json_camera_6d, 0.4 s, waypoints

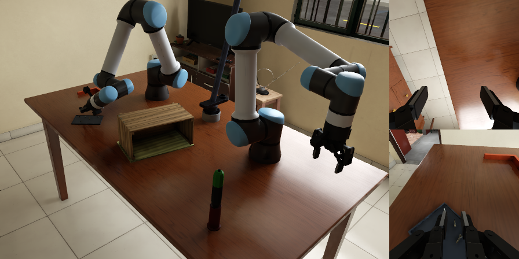R -575 -106 1801, -63 21 75, 67 -35 66, 23. L 429 105 1105, -4 87 50, -50 -45 74, 84. Camera 1638, 4 -87 -49
{"right": {"position": [-0.575, -0.106, 1.801], "rotation": [-0.401, -0.913, -0.078, 0.666, -0.349, 0.660], "gripper": 0.023}, "left": {"position": [0.429, 0.105, 1.105], "rotation": [-0.866, 0.217, -0.451, -0.499, -0.452, 0.740], "gripper": 0.084}}

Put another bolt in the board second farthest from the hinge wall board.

{"right": {"position": [-0.576, -0.092, 1.808], "rotation": [-0.399, -0.913, -0.083, 0.659, -0.349, 0.666], "gripper": 0.023}, "left": {"position": [0.429, 0.105, 1.105], "rotation": [-0.866, 0.233, -0.444, -0.500, -0.445, 0.743], "gripper": 0.084}}
